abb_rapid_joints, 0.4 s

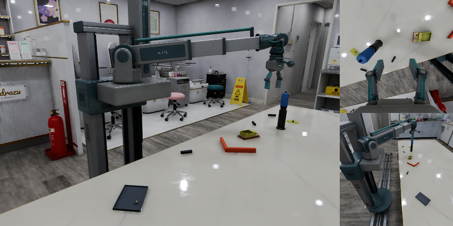R joints -48 96 145 149 0 -96 67, 554 558 251, 0 0 -100, -33 -94 0, 64. Torso joints 671. Base. Camera 1033 -630 425, -70 66 -27, 69 73 0
MoveAbsJ [-47.7,95.9,144.9,149.4,0.1,-95.8,67.3], vmax, fine, tool0;
g_MoveTo 63.9;
Set_torso [670.8];
Set_base [0.0,0.0,0.0];

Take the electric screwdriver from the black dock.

MoveAbsJ [-50.5,96.8,188.8,193.1,0.1,-96.7,70.1], vmax, fine, tool0;
